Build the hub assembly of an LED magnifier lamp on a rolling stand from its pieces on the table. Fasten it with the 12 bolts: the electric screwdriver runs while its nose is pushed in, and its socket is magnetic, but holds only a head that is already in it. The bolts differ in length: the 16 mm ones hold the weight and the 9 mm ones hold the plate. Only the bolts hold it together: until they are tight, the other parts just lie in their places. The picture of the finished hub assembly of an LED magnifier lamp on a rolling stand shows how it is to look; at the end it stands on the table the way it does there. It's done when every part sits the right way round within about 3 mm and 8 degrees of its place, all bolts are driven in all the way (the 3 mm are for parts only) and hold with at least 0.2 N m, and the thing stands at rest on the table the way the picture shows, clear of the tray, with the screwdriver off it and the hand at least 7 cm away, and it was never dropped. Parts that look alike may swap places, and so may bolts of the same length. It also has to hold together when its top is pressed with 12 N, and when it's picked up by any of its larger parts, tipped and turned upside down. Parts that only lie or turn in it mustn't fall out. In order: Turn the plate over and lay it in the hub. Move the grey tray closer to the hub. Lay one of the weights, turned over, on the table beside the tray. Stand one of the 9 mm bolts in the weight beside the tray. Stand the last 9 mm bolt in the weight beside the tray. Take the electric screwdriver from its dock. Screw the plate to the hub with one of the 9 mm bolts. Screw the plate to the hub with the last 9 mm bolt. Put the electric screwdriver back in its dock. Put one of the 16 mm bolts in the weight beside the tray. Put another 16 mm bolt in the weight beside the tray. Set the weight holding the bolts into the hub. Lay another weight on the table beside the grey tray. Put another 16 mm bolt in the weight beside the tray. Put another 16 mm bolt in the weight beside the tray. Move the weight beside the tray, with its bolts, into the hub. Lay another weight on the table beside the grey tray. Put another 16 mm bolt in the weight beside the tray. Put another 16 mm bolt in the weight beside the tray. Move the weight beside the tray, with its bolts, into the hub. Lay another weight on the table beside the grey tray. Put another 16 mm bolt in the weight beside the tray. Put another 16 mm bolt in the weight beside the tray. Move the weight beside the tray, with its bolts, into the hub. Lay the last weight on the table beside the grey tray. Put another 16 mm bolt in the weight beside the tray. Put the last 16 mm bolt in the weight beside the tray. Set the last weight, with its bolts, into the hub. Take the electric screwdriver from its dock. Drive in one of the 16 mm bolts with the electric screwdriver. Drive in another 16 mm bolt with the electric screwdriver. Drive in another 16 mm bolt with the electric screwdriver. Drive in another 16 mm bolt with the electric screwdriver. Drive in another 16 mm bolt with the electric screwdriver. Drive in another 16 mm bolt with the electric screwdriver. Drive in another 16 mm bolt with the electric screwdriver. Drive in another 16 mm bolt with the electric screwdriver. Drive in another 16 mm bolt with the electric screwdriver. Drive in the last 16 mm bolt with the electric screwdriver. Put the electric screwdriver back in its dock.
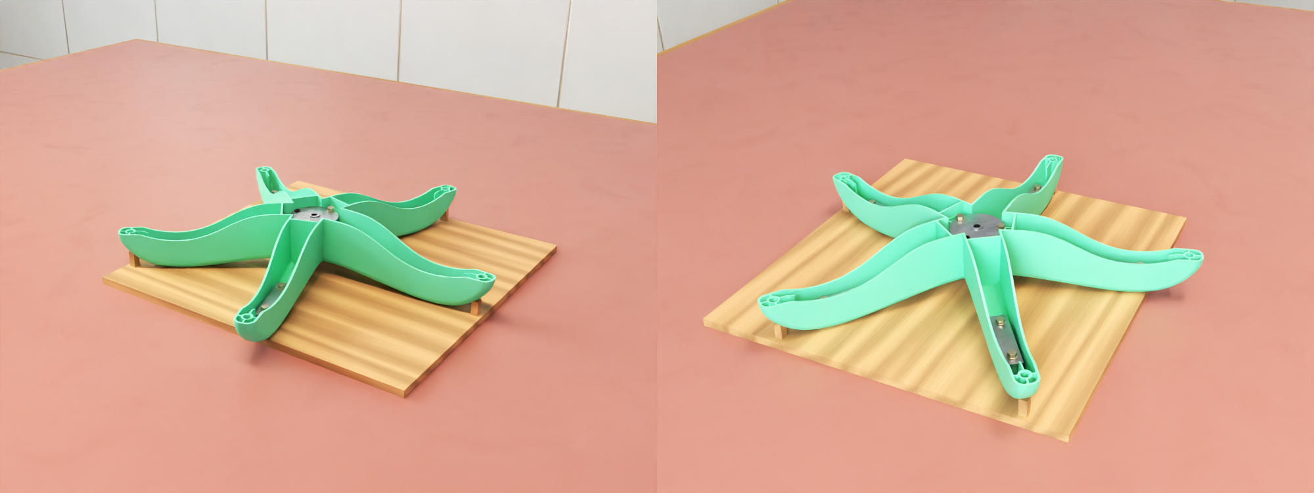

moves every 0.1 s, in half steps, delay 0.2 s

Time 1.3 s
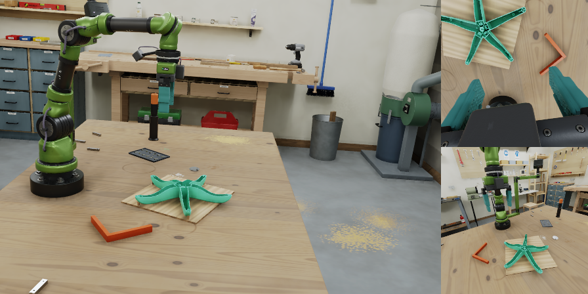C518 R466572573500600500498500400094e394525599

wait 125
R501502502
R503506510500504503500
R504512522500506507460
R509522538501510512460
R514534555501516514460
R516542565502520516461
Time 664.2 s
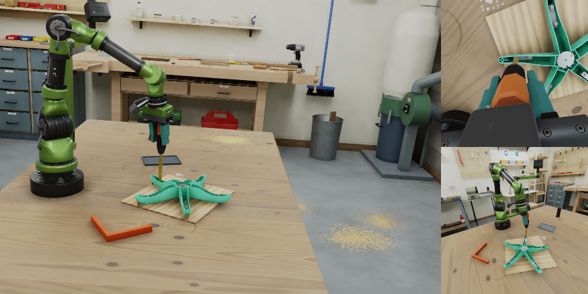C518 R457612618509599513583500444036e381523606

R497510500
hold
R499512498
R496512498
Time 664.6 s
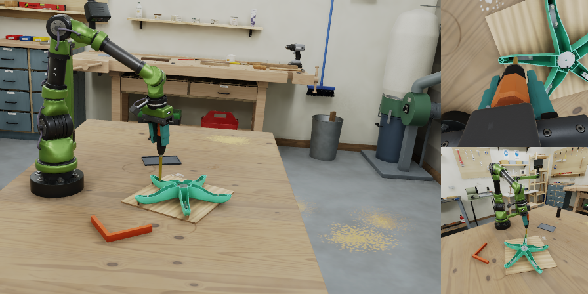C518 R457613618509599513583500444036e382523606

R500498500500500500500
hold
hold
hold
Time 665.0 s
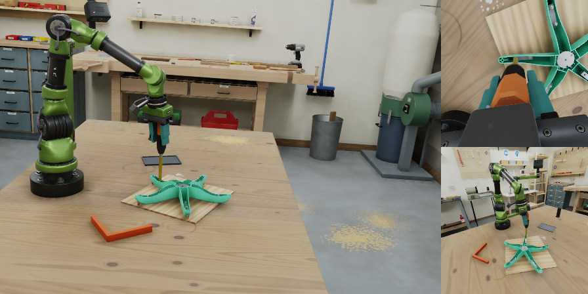C518 R457612618509599513583500443036e381523606

hold
hold
hold
hold
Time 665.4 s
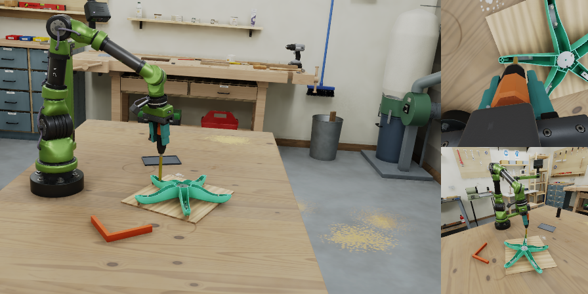C518 R457612618509599513583500444036e382523606

R498506501
hold
R497506500
hold
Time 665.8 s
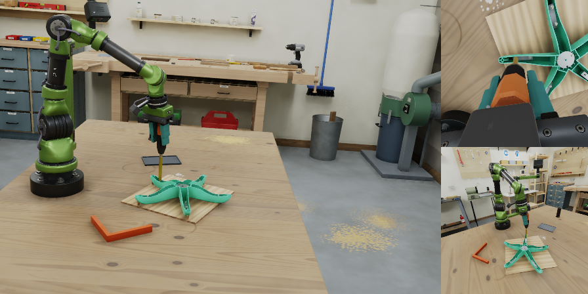C518 R457612618509599513583500444036e382523606

hold
hold
hold
hold
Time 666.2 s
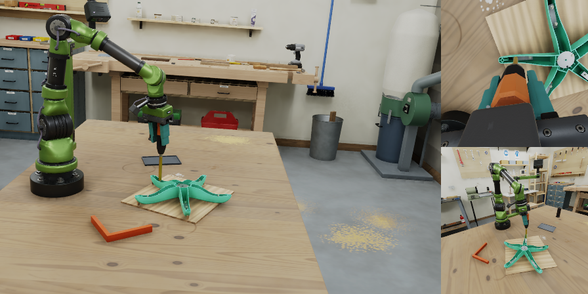C518 R457612618509599513583500444036e381523607

hold
hold
hold
hold
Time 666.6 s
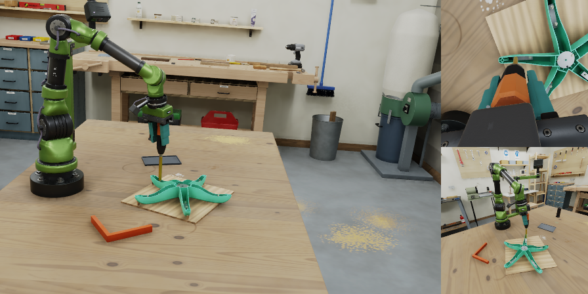C518 R457612618509599513583500444036e381523607

R497506500
R496510498
R496512498
R499512498
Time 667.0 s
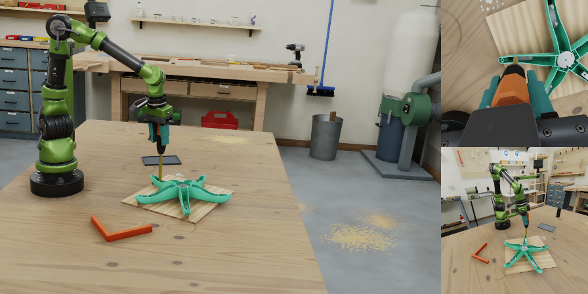C518 R457612618510599513583500444036e381523607

R499514498
R498514501
R496514501
hold
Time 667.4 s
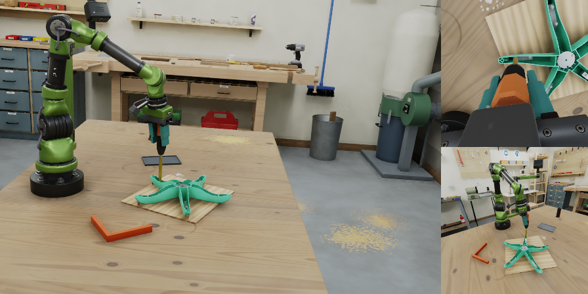C518 R457613618509599514582500443036e382523606

R496514501
R494514499
hold
R496514498
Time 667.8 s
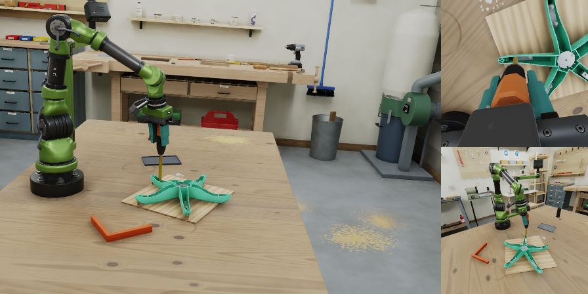C518 R457613618510599513582500443036e381523606

R498514497
hold
hold
R496516498
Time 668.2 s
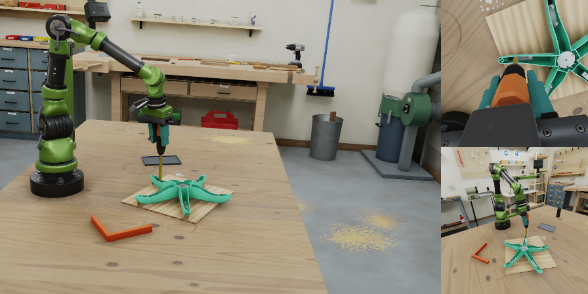C518 R457613618510599514583500444036e381523607

hold
hold
hold
R496518498
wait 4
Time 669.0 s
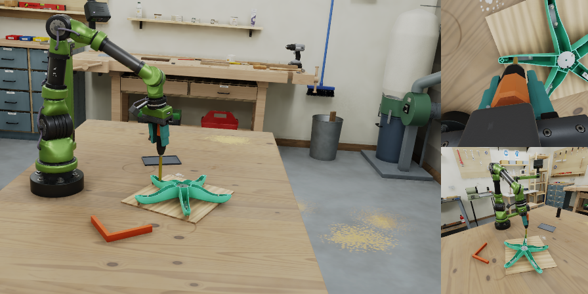C518 R457613618510599514582500443036e381523606

hold
hold
hold
hold
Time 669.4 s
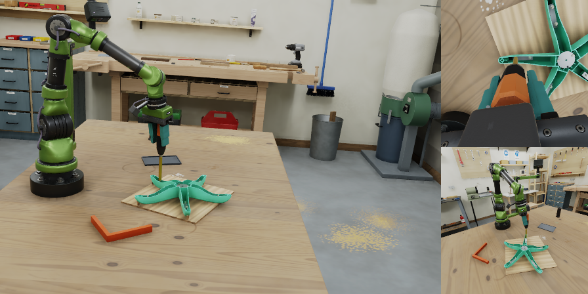C518 R457613618510599514582500443036e381523606

R496520501
hold
R499498498500500500500
hold
hold
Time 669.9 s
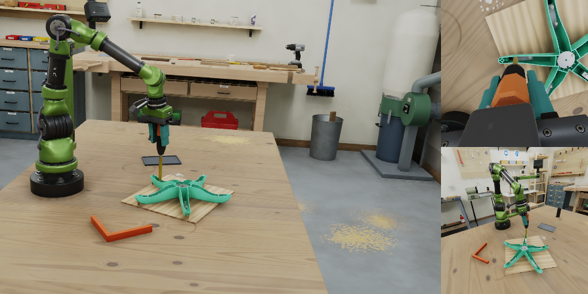C518 R457612618510599514582500443036e381523607

hold
R498504501
hold
hold
R497504500498500501500
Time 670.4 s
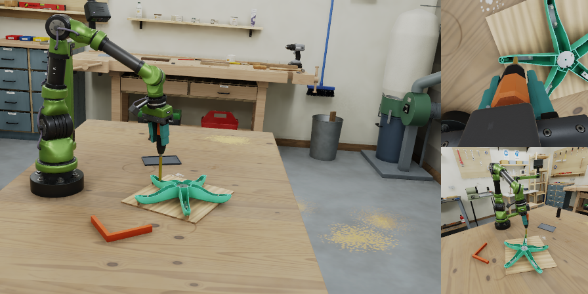C518 R457612618510598514582500443036e381523607

hold
R497506500
R496506501
hold
hold
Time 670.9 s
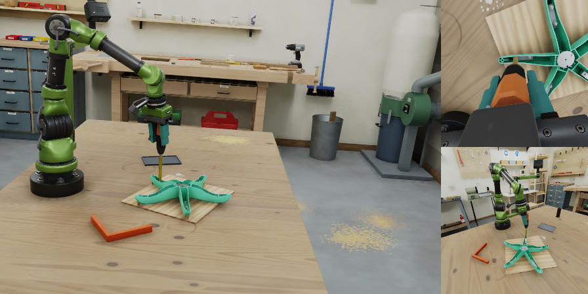C518 R457612618510598514582500443036e381523607

hold
hold
hold
hold
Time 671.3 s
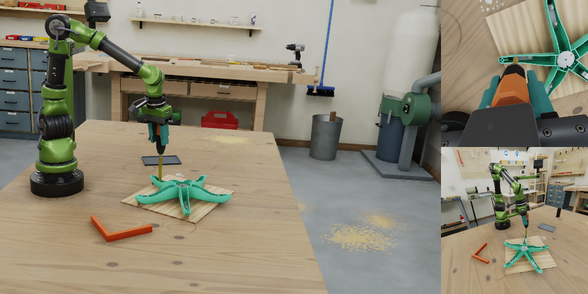C518 R457612618510598514582499443036e380522607

hold
hold
hold
R494506499
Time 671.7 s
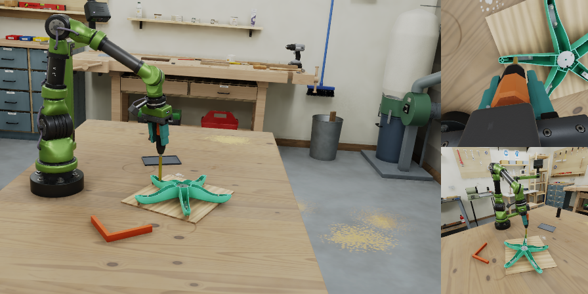C518 R457612618510598514582499443036e380522607

R494510499
R496514498
R499514498
hold
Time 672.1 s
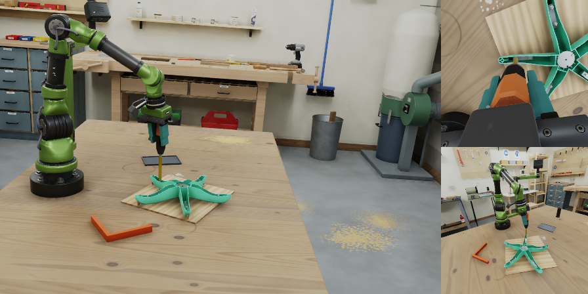C518 R457613618511598514582499443036e380522608

R496514501
R494514502
hold
R494514502
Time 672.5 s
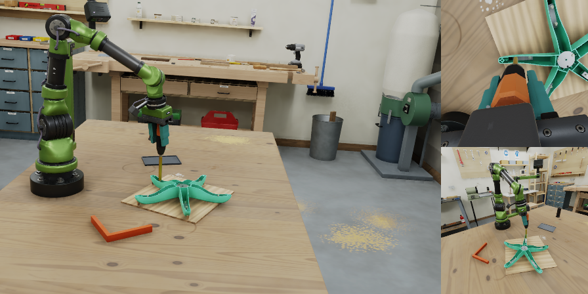C518 R457613618510598514582500443036e381523607

R493514500
R492514499
hold
R493514498
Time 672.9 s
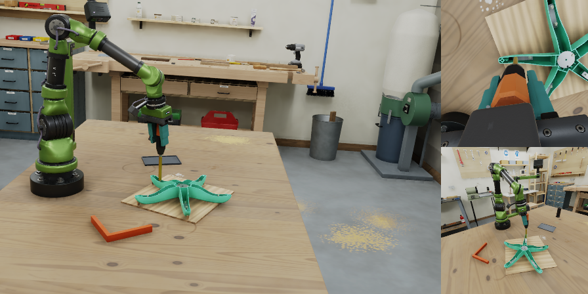C518 R457613618511598514582499443036e380522607

R492514496
R494514495
R496514495
R498512497
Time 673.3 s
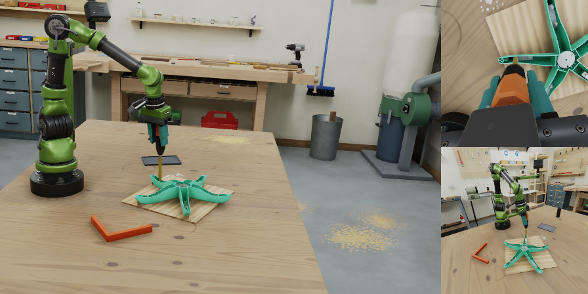C518 R456613618511598515582499443036e380522608

R498512497
R496514498
R494516499
hold
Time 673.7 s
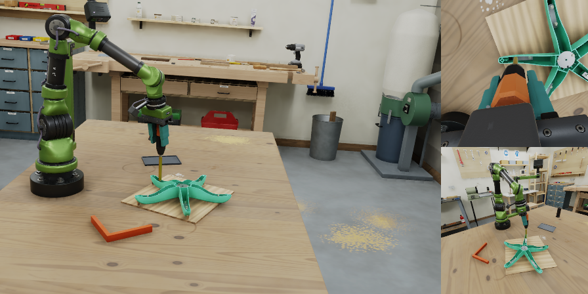C518 R457613618510598515582500443036e381523607

hold
hold
R493518498
hold
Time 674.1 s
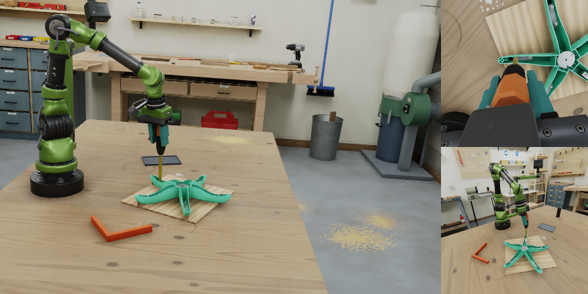C518 R457613618510598515582500443036e381523607

hold
hold
hold
R494518499
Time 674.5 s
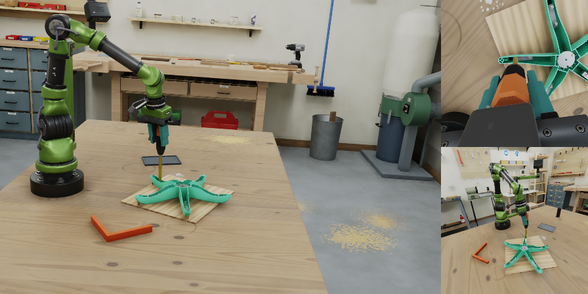C518 R457613618511598515582500443036e381523607

hold
hold
hold
hold
hold
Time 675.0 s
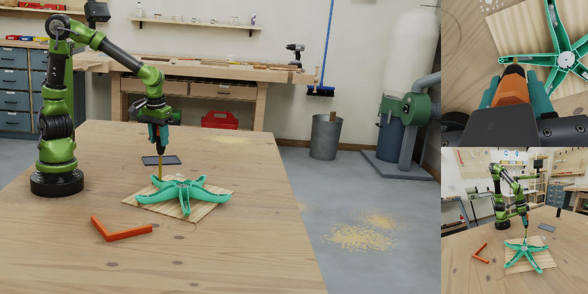C518 R457613618510598515582500443036e381523607

R494520499
hold
R497498500500500500500
R497498500498500501500
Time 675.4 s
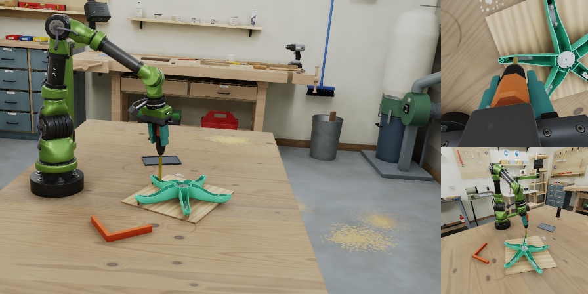C518 R457613618510598515582500443036e381523607

R497504500
hold
hold
hold
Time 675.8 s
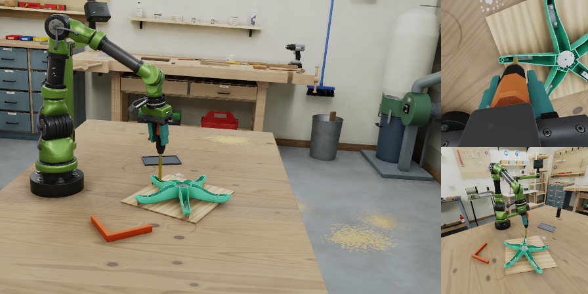C518 R457612618511598514582499443036e380522608

hold
hold
R494504499497498502500
R494506499
R496506498498500504500
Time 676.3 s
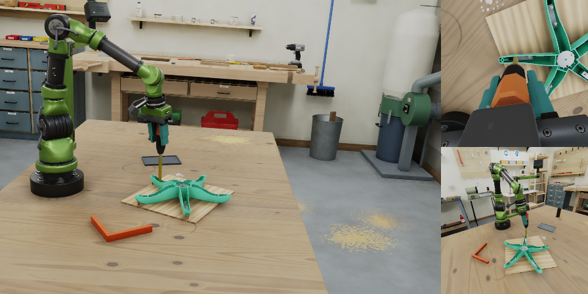C518 R457612618511598514582499443036e380522608

hold
hold
hold
hold
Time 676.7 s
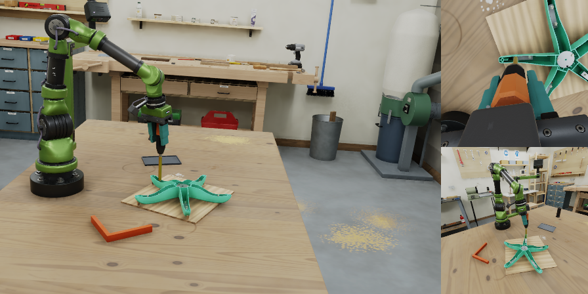C518 R457612618511598514583499444036e380522608

hold
hold
hold
hold
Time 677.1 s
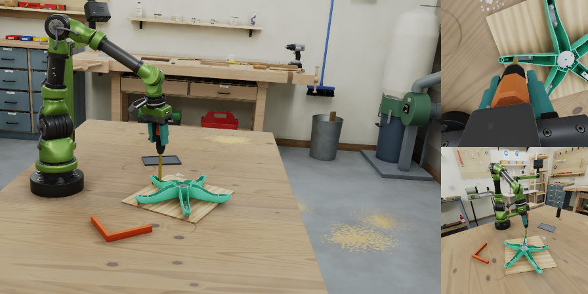C518 R457612618511598514583499444036e380522608

hold
hold
hold
hold
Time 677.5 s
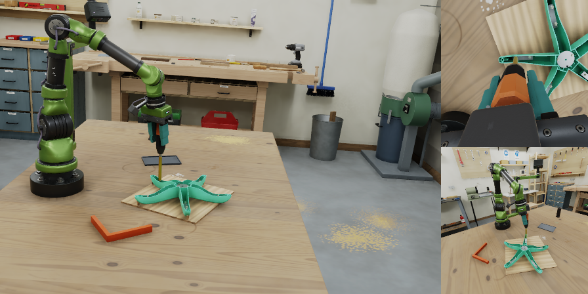C518 R457612618511598514583499444036e380522608

R496504498
R496500498
R496494498
R498490501
R504484505498500501500
R504482505498500501500
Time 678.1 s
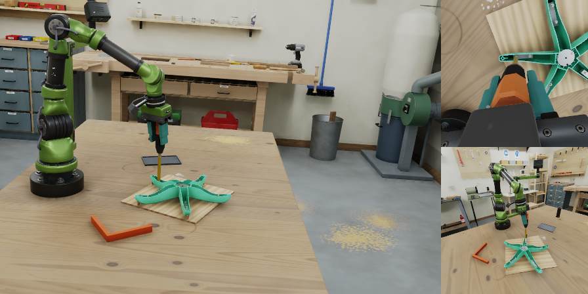C518 R456611618509599513582500443036e380522608

R504486505
R502490503
hold
hold
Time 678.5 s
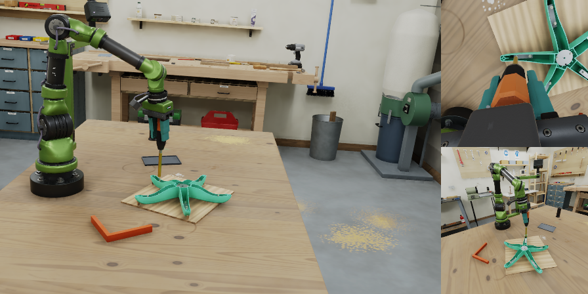C518 R457608619508599512582500443036e380522608

hold
hold
hold
hold
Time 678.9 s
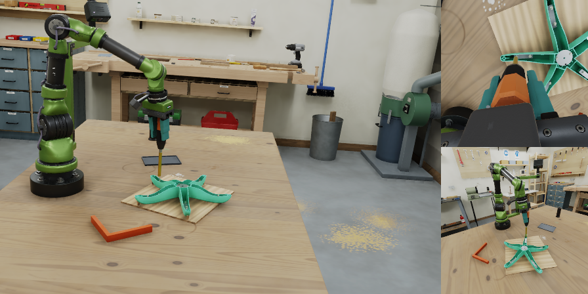C518 R457608619508599512583500443036e380522608

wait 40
R500494500
R500490500
R502486499500504500500
R502486499500512500500
R502488499500520500500
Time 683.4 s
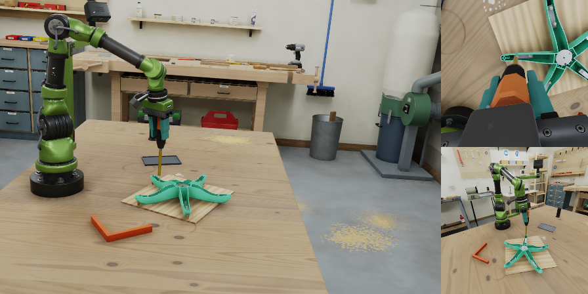C518 R457607619508599513583500444036e379522608

R500490497500526500500
R500494497500532500500
R500498497500536500500
R499500498500536500500
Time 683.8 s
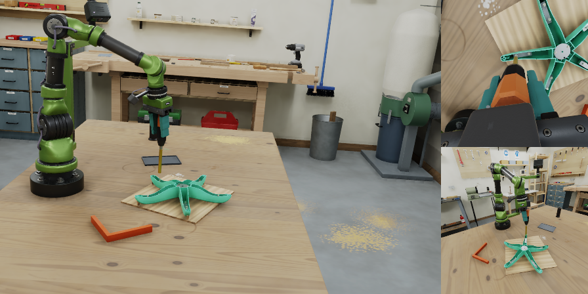C518 R457605618510599511574500432036e378522610

R499500498500536500500
R500500497500536500500
R499500496500536500500
R499500496500536500500
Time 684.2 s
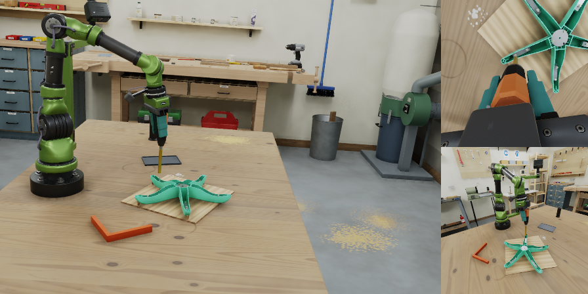C518 R457605618513599508552500415036e376522611

R500498497500536500500
R499498498500536500500
R500500497502536499500
R499500496502536499500
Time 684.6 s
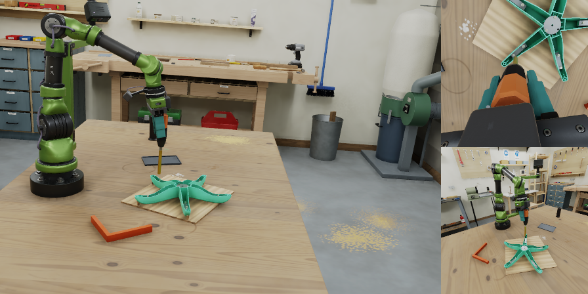C518 R457605617514599504526500404036e375522612

R499500496500536500500
R498500497500536500500
R499500498500536500500
R499500496500536500500
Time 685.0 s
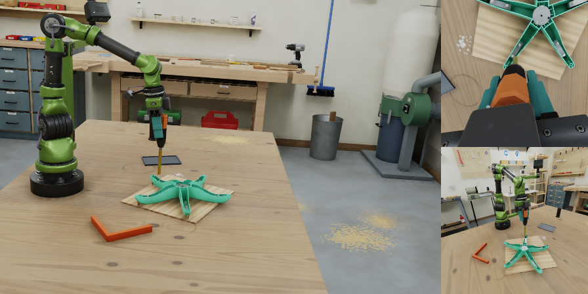C518 R457605616515599500499500400036e375522613

R499500496500538500500
R498500497500538500500e502500506
R498500497500536500500
R500500497500536500500
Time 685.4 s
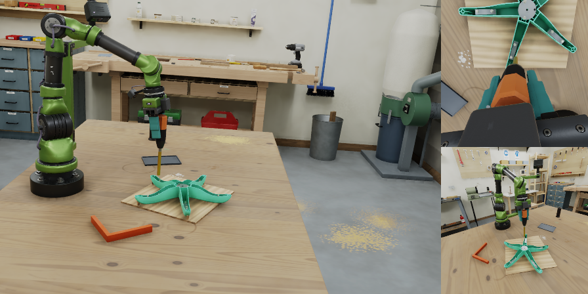C518 R456606615515599496470500405036e375523614

R500500497500536500500
R499500498500532500500
R499498498499528498500
R499498498499520498500
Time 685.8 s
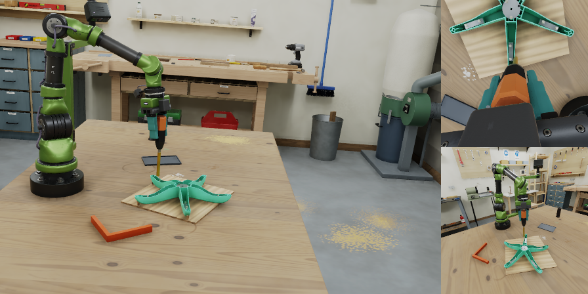C518 R456606615512599492442500418036e376522613

R499498498500512500500
hold
R500500500500502500500
hold
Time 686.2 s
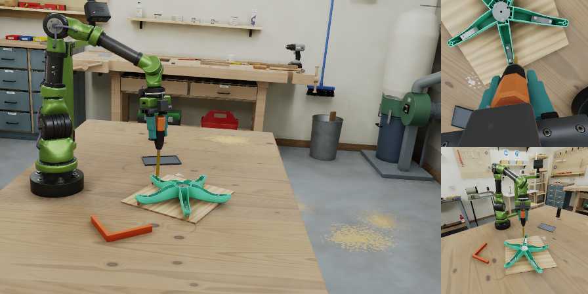C518 R456606614512599490432500427036e376523613

R500498500
hold
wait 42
R502500503
R505502506
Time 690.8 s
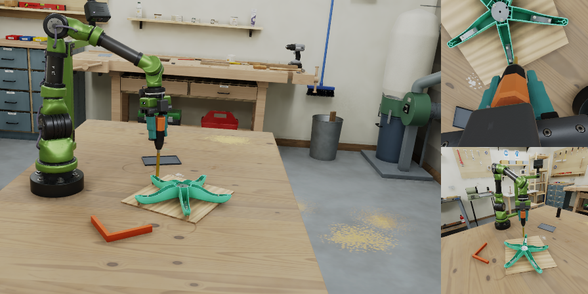C518 R456606614511599490431500427036e377522613

R508502511
R509504516
R507504512
R506502508
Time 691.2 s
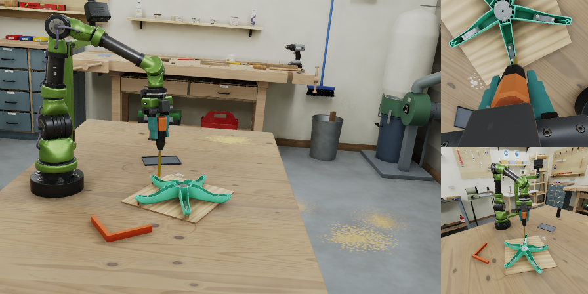C518 R457607617511599490431500427036e379522610

hold
R501498502
hold
hold
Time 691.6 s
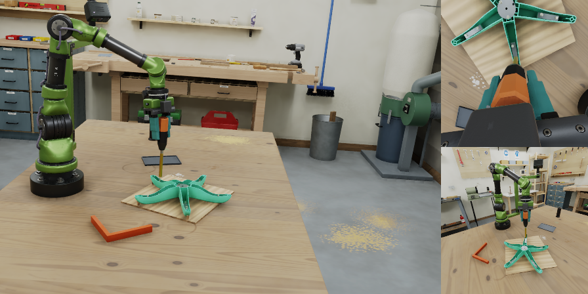C518 R458608618511599490431500427036e381523608

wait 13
R500500500
R497504502
R496508505
R495510506
R496512505
R498508504
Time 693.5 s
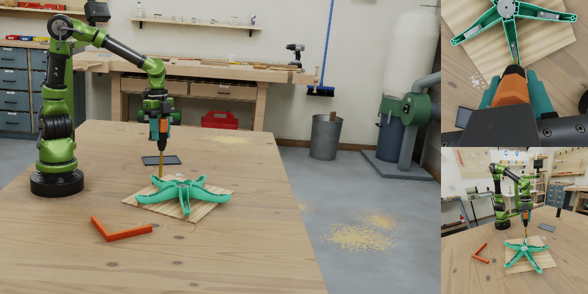C518 R458609618512599490431500427036e381523608

R498504501
hold
hold
hold
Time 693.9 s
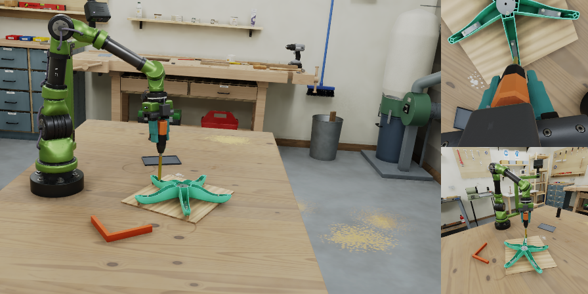C518 R457611619511599490431500427036e381523607

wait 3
R501500502
R501502502
R501502502
R500504500
R500504500
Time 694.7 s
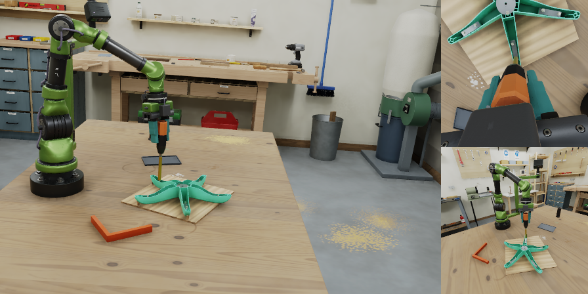C518 R457611619511599490431500427036e382523607

R497504500
R497506500
hold
hold
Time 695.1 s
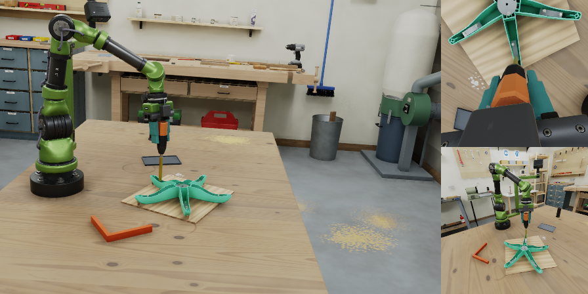C518 R457612619512599489432501427036e382523607

hold
hold
hold
hold
